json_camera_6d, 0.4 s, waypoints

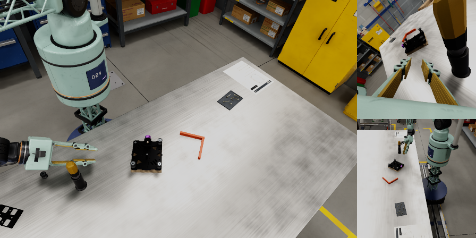R -392 159 1045, 79 13 60, -15 99 -1, 40. Base. Camera 1011, 9 -64 -76
{"arm": {"position": [-0.392, 0.159, 1.045], "rotation": [0.593, 0.081, -0.801, -0.149, 0.989, -0.010], "gripper": 0.040}, "base": [0.000, 0.000, 0.000]}

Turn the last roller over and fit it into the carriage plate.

{"arm": {"position": [-0.422, 0.158, 1.049], "rotation": [0.619, -0.392, -0.680, 0.214, 0.918, -0.335], "gripper": 0.040}, "base": [0.000, 0.000, 0.000]}
